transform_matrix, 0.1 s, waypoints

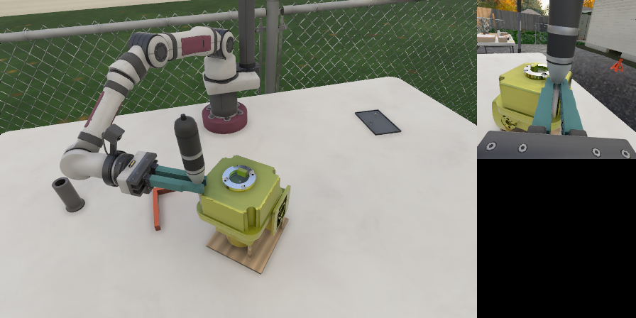R 515 -133 209, 43 90 -7, 90 -43 0, 9. Camera 866 -125 561, -74 15 -65, 22 97 -4
matrix: 0.034 0.904 0.426 0.515 0.065 -0.427 0.902 -0.133 0.997 -0.003 -0.073 0.209; gripper: 0.009

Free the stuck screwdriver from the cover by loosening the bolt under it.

matrix: 0.036 0.903 0.427 0.514 0.067 -0.429 0.901 -0.131 0.997 -0.004 -0.076 0.208; gripper: 0.000
